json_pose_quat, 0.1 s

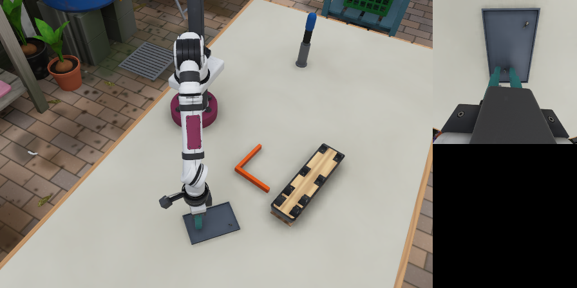R 244 -381 777, 0 0 -100, 68 -73 -1, 20. Camera 539 -804 1764, -31 55 -78, 87 49 1
{"arm": {"position": [0.244, -0.381, 0.777], "rotation": [0.003, -0.931, -0.364, 0.001], "gripper": 0.020}}

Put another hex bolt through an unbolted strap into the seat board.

{"arm": {"position": [0.245, -0.379, 0.786], "gripper": 0.017}}
